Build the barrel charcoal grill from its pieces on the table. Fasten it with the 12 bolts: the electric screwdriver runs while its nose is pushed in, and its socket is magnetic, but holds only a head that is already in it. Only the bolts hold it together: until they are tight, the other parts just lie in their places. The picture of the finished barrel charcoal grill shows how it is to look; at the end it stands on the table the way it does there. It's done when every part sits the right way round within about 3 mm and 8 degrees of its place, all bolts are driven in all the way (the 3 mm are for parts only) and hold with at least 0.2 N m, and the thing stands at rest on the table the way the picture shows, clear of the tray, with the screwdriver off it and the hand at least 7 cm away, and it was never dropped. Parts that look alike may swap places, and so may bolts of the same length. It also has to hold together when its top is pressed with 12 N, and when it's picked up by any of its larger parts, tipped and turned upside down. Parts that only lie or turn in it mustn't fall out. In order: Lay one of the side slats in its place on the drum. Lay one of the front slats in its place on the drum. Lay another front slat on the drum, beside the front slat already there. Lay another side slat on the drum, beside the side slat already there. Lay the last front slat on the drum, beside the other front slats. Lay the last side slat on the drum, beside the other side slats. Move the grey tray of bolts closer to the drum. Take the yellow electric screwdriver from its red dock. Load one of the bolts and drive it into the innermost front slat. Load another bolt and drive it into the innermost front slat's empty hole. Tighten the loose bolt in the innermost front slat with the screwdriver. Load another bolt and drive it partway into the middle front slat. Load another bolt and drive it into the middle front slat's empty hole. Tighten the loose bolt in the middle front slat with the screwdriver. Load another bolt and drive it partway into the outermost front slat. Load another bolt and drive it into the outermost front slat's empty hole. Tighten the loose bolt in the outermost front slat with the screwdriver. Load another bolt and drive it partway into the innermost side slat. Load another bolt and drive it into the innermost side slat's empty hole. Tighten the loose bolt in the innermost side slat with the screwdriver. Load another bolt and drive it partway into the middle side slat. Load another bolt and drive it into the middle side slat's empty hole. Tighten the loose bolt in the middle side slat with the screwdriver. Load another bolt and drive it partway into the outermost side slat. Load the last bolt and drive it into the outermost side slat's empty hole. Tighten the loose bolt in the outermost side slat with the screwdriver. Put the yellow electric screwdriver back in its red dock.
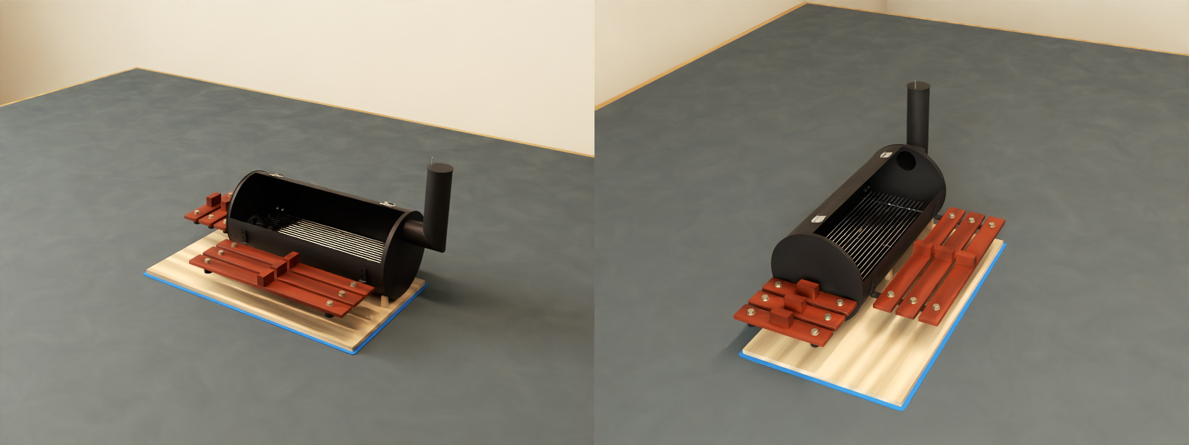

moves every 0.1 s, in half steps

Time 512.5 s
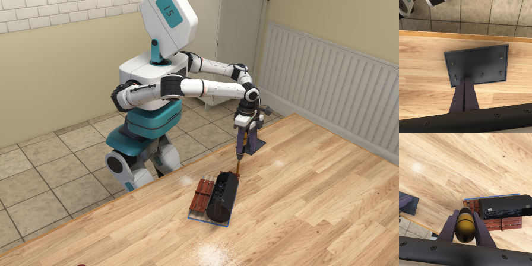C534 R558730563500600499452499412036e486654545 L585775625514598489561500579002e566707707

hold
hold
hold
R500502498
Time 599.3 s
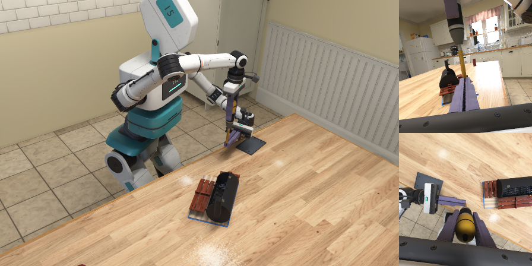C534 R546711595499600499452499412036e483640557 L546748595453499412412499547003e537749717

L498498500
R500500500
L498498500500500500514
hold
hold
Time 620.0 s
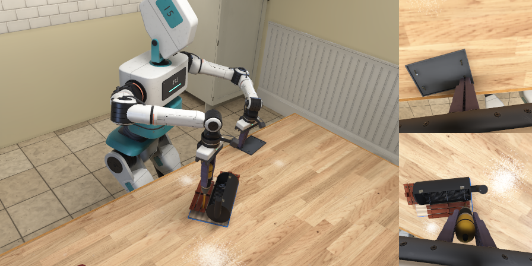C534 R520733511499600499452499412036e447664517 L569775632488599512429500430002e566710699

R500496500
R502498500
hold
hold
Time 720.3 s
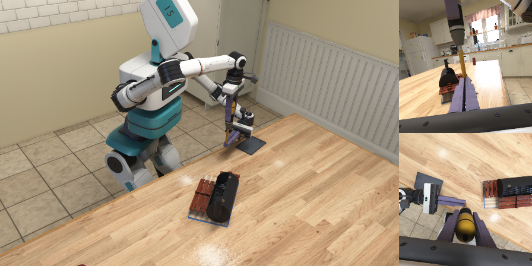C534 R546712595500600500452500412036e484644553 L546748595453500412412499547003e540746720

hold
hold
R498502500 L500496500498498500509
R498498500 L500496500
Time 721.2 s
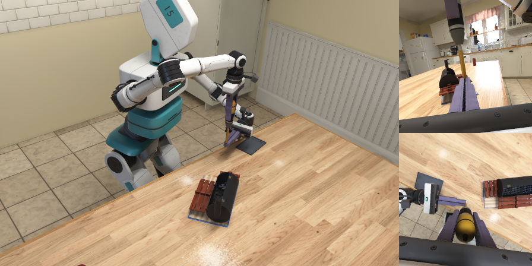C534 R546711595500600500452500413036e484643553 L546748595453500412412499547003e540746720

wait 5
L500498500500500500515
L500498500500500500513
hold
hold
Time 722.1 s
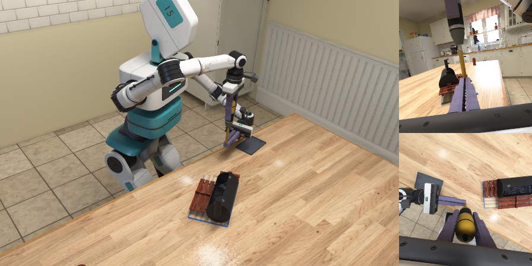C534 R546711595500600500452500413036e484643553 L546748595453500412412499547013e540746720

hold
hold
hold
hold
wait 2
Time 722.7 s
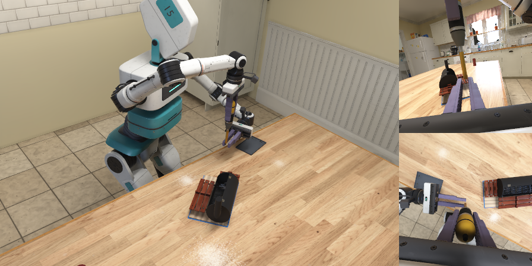C534 R546712595500600500452500412036e484644553 L546748595453500412412499547016e540746720

hold
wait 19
R500494500
R500484500
R498474498
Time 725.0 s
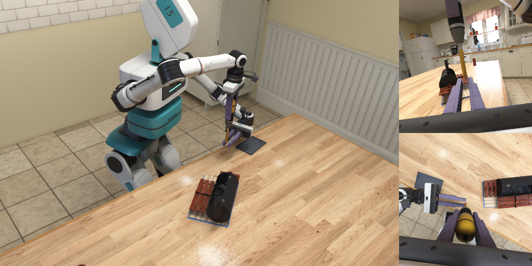C534 R546710595500600500452500412036e484643554 L546748595453500412412499547016e540746720

R497470494
R492472483 L500502502502500500500
R482484464 L505504505509500495500
R471498445 L507506511519500490500
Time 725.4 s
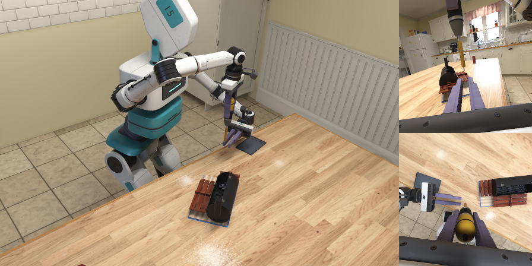C534 R543706589500600500452500413036e480642551 L547748596453506412412499547016e541745720

R467508429 L512508517526500485500
R466514421 L514510518530500484500
R466518415e451510447 L515508520532498484500
R465520413 L515508522532498482500
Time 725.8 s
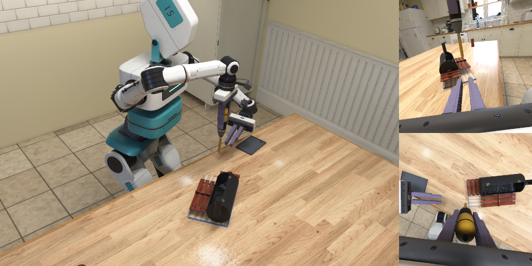C534 R535710571500600500452500412036e470644539 L550750600456531416411499546016e548734725

R463518414 L515510524532498482500
R465518413 L517512524534498482500
R467516413 L519512524534498484500
R467516413 L519512526532496484500
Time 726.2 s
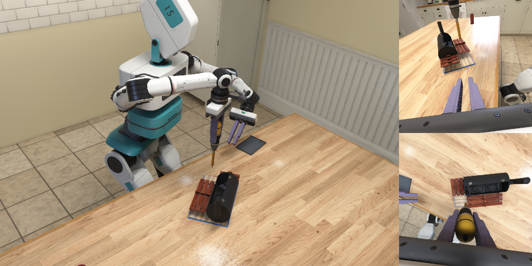C534 R529713554500600500452500412036e459649528 L553752605462554425410500544016e554723726

R465516412e450522468 L517512528532494484500
R465516410 L519512528532494484495
R467514407 L521512526533494486500
R469516407 L523512527535492486500
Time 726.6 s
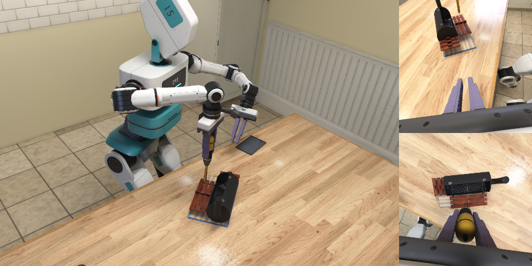C534 R520718531500600500452500412036e448655521 L558755611475577441408500539011e558716724

R467516409 L524512531535490486500
R468516417e464520486 L522512534533488486500
R474520433 L522510534531486488500e515472478
R482522454 L522510534531486490500
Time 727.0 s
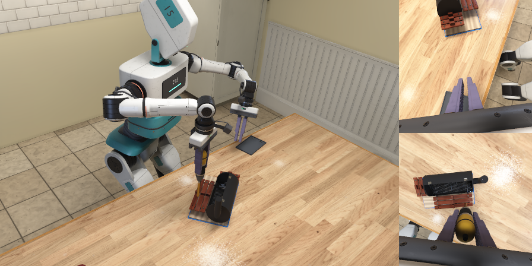C534 R514723515499600500452500413036e440661517 L563758618488591460405500530011e562710719

R491526477 L524510535531484490500
R499522492 L525512537531480492500
R500510500 L525512539530478494500
L525512539528478495500
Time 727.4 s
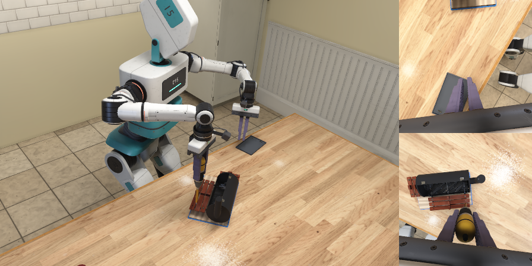C534 R513727513499600500452500412036e439663516 L569761626497598481401500515011e564707714

L523510538528476497500
R500498500 L522510536526472499500
R500498500 L522510536522470499500
L520510536518470500497
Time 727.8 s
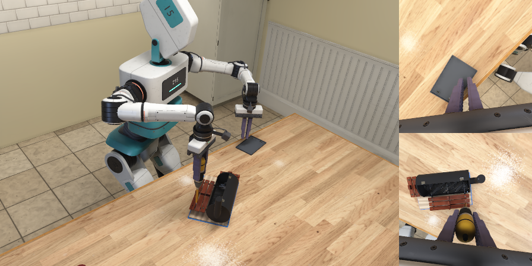C534 R513727513499600500452500412036e439663516 L574763634500600499400500493011e566705710

L520508534516468500500
L520508532516466502500
L520508530512466503505
L517510528510466503500
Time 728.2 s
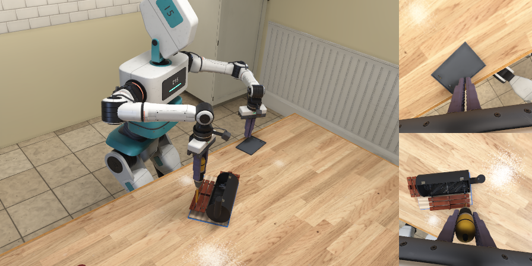C534 R513727513499600500452500412036e439663516 L578765640498600508404500471005e566705709

L518510530508466503500
L517508528506464503500
L517506526504464502500
L515506524504464502500
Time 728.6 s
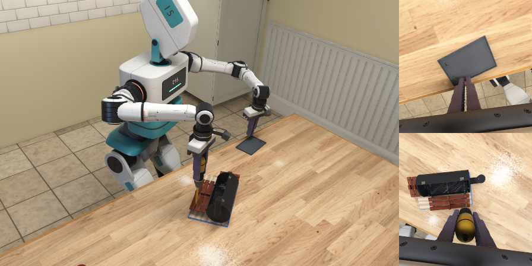C534 R513727513499600500452500412036e439663516 L582767647492599512418500443006e566706711

L515506524504464502500
L515508524502464502500
L513508523500464502500
L510510519500470500500
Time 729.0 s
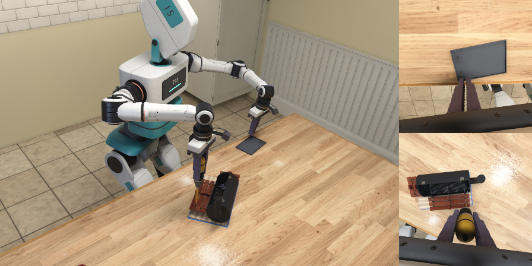C534 R513727513499600500452500412036e439663516 L585768652487599511436500423006e565706714

L508516513500480498500
L503518508500488500500
hold
hold
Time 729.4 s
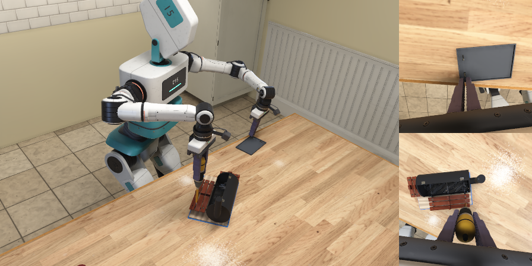C534 R513727513499600500452500412036e439663516 L586771654486599510443500418006e564707716

L500500500
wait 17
R502498500
R506502497 L502508500500502500500
R511506495 L504516500500504500500
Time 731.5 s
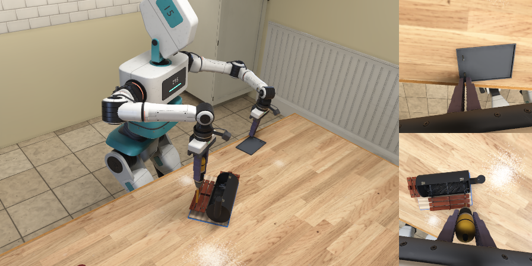C534 R514727512499600500452500413036e440663516 L586772654486599510442500419006e564708716

R511510495 L502514500
R506510497
hold
R498500500
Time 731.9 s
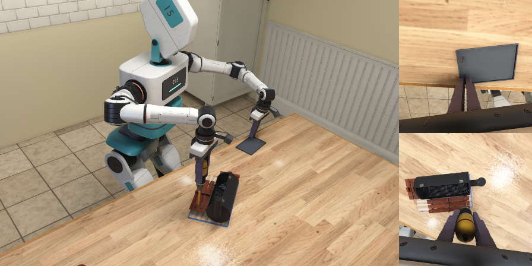C534 R515730512499600500452500412036e441664516 L586774654486598510441500419006e564708716

hold
hold
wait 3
R498498502
hold
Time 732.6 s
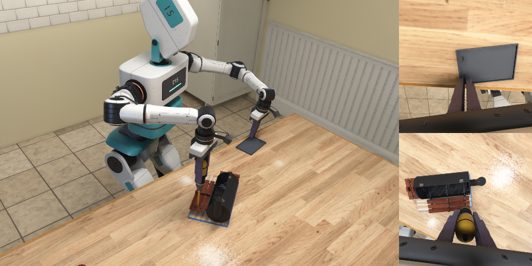C534 R515730512499600500452500412036e441664516 L586774654486599510441500419006e564708716

R500496500
hold
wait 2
R500500500 L500500498
R500504502 L500504496
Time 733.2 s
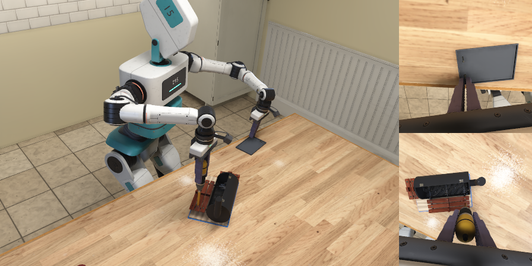C534 R515730512499600500452500412036e441664516 L586774654486599510441500419006e564708715

R500504502
R500500500 L500504500
L500504500
hold
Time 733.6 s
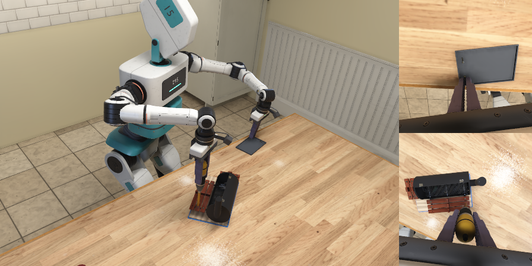C534 R515731512499600500452500412036e441664516 L587774653486599510441500419006e564709715

L498502498
L498502496
L495502495
L493502493
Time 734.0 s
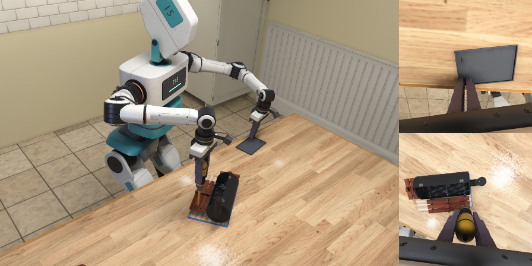C534 R515731512499600500452500412036e441664516 L586775653486599510441500419006e564709715

hold
L500500498
hold
L502502502
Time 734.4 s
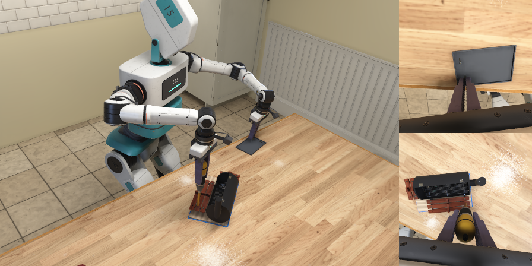C534 R515731512499600500452500412036e441664516 L586775652486599510441500419006e564709714

L502504502
hold
L500502500
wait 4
L500502500500500500494
R500500500
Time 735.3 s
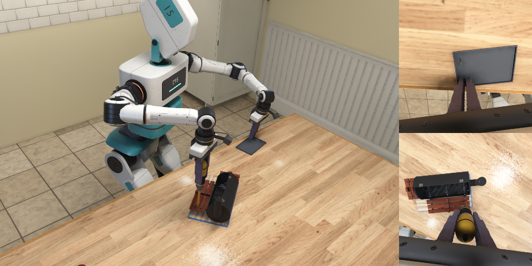C534 R515731512499600500452500412036e441664516 L586775652486599510441500419006e564709714

R498502500
R498506500
R500506500
hold
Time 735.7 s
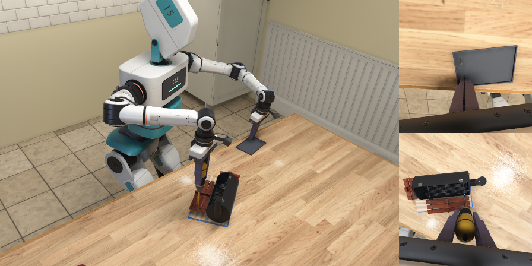C534 R515732512499600500452500412036e441665515 L586775652486599510441500419002e564709714

hold
hold
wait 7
R498502500
R496504498
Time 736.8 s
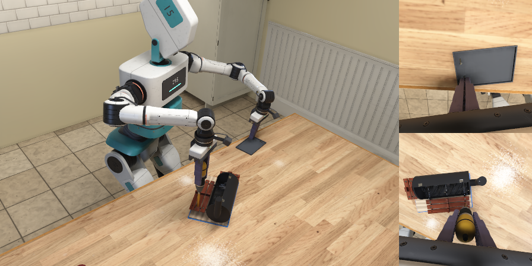C534 R515732512500600500452500412036e440665515 L586775652486599510441500419002e564709714

hold
hold
hold
R500502500
R504502498
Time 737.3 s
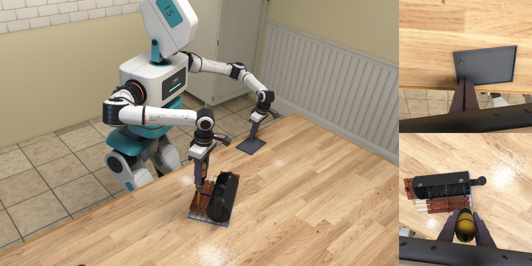C534 R515732512500600500452500412036e440665515 L586775652486599510441500419002e564709714

R506504497
hold
R504502500
hold
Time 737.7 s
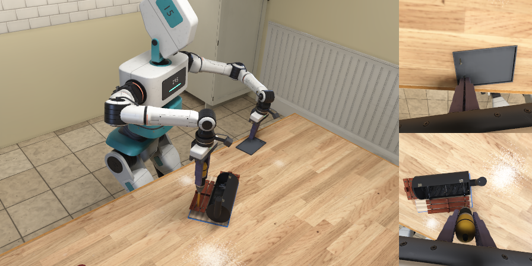C534 R515732512499600500452500412036e441665515 L586775652486599510441500419002e564709714

R502502500
R500502502
R498502502
R496502502
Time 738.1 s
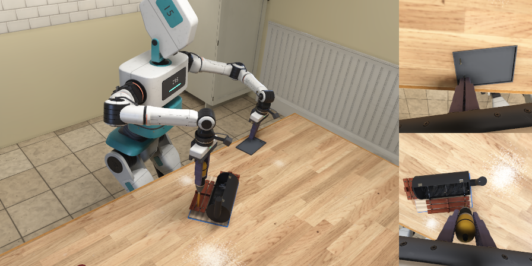C534 R515732512499600500452499412036e441665515 L586775652486599510441500419002e564709714

R496502500
R496502500
hold
R502502500
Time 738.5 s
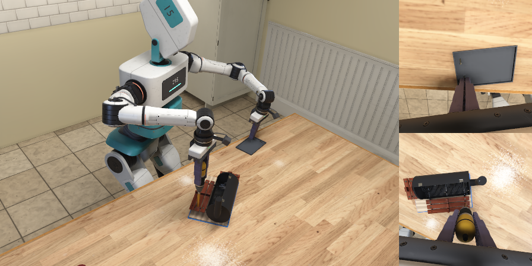C534 R514732512500600500452500412036e440665515 L586775652486599510441500419002e564709714

hold
R502500500
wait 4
R500502500
R500504500
R500508500
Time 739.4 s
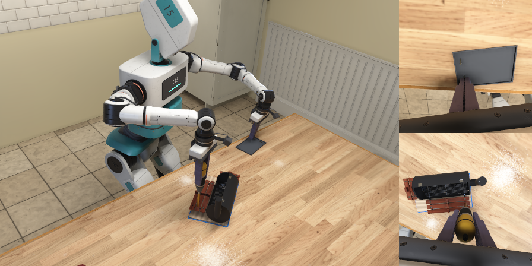C534 R515732512499600500452500412036e441665515 L586775652486599510441500419002e564709714

R502510500
R502510500
hold
R500508500
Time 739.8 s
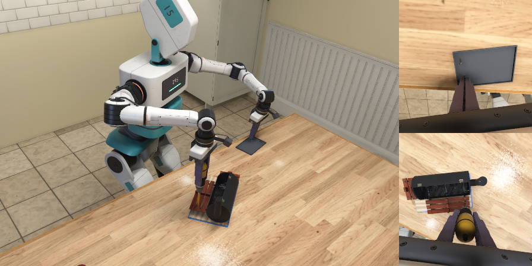C534 R515733512499600500452499412036e441665515 L586775652486599510441500419002e564709714

hold
hold
hold
hold
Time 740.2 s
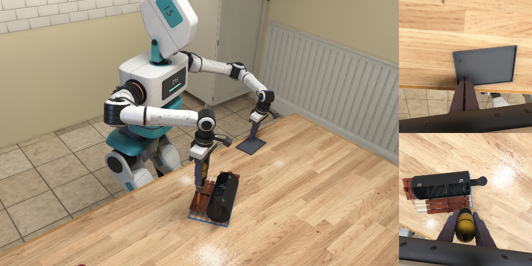C534 R515733512499600500452499412036e441665515 L586775652486599510441500419002e564709714

hold
hold
hold
hold
